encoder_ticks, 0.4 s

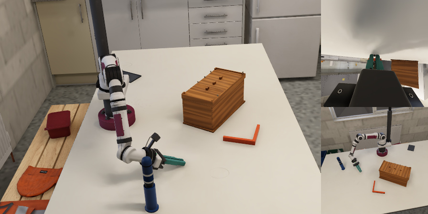R joints 75 70 80 39 84 7, 301 -344 13, 77 41 -50, -47 88 0, 6. Camera 363 -1603 975, -8 87 -49, 100 5 -8
2905,2850,2956,2493,3004,2123,6

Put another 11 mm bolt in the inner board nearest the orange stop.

2893,2796,3001,2484,2976,2127,0
